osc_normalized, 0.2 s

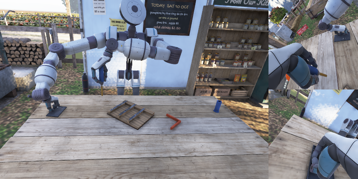R 507 -651 2, -6 -3 -100, -96 28 4, 0, tips 22 49 133, 28 66 135, 9 54 91. L 620 -242 325, 6 14 -99, -50 86 9, 22, tips 21 -31 153, 33 -74 154, 8 -73 154. Base. Camera 1658 -118 750, -90 10 -43, 9 100 5

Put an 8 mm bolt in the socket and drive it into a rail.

[0.003, 0.005, -0.003, 0.000, 0.000, 0.000, 1.00, 0.000, 0.000, 0.000, 0.000, 0.000, 0.000, 0.000, 0.000, 0.000, 0.000, 0.000, 0.000, 0.000, 0.000, 0.000, 0.88, 0.000, 0.000, 0.000, 0.000, 0.000, 0.000, 0.000, 0.000, 0.000, 0.000, 0.000, 0.000]
